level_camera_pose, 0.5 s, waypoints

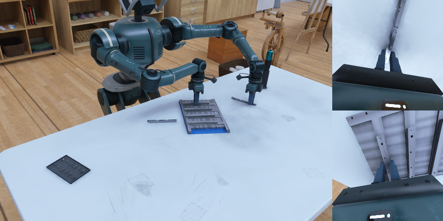R 180 784 1445, 1 100 0, 10 0 -99, 14. L 487 801 1489, 1 100 0, 56 -1 83, 13. Base. Camera 1575, 1 50 86, 100 -3 0
R545696611501600500510500401014 L622700622501600500556499583013 B500500500

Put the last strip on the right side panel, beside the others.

R545697611501600500510500401028 L622700622501600500556499583000
